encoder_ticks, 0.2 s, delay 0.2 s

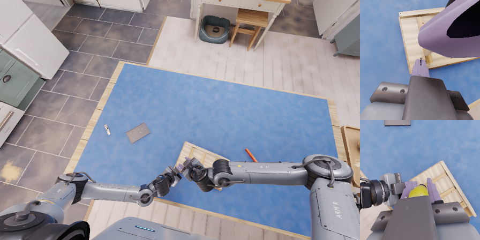R joints 60 32 -117 123 -21 -52 87, 268 -1 176, 28 41 -87, 84 -54 1, 36. L joints 7 33 -90 103 33 -45 30, 238 22 54, 49 -31 -82, -53 -85 0, 2. Torso joints 745. Base. Camera 215 12 932, 35 8 -93, 21 -98 0
2736,2412,712,3447,1804,1460,3034,36,2126,2420,1022,3215,2425,1534,2389,2,745,0,0,2048

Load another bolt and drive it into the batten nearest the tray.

2734,2412,706,3442,1818,1461,3022,0,2123,2406,1027,3176,2410,1557,2405,0,745,0,0,2048
